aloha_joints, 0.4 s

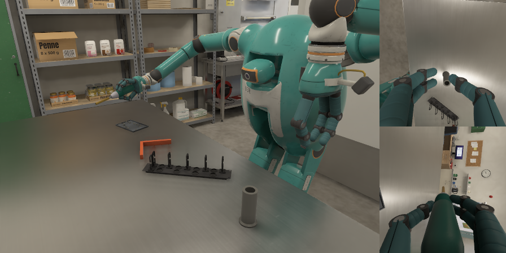R joints -4 87 -18 83 39 30 37, 494 -567 935, 94 26 -20, 16 14 98, 26, tips 0 -23 145, 12 21 145, -12 21 145. L joints 69 93 -47 99 -80 96 26, 425 433 1041, 0 0 -100, 100 0 0, 22, tips 0 20 145, 12 -19 147, -12 -18 146. Torso joints 474. Base. Camera 883 732 1259, -48 -80 -36, -85 52 -2
[1.207, 1.623, -0.820, 1.736, -1.389, 1.684, 0.457, 0.17, 0.000, 0.020, 0.145, 0.012, -0.019, 0.147, -0.012, -0.018, 0.146, -0.070, 1.514, -0.307, 1.456, 0.681, 0.525, 0.650, 0.21, 0.000, -0.023, 0.145, 0.012, 0.021, 0.145, -0.012, 0.021, 0.145, 0.474, 0.000, 0.000, 0.000]

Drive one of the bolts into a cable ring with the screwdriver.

[1.206, 1.623, -0.821, 1.736, -1.390, 1.684, 0.457, 0.17, 0.000, 0.019, 0.145, 0.012, -0.019, 0.147, -0.012, -0.019, 0.146, -0.161, 1.583, -0.448, 1.326, 0.520, 0.872, 0.762, 0.09, 0.000, 0.003, 0.134, 0.012, 0.001, 0.138, -0.012, 0.000, 0.138, 0.475, 0.000, 0.000, 0.000]
